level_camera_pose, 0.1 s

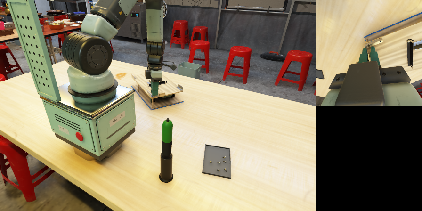R -22 486 941, -4 100 -2, -23 2 97, 12. Camera 579, 0 51 86, 100 1 0
R495621485496600498477502597012

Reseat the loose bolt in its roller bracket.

R494622485498600497486502599012
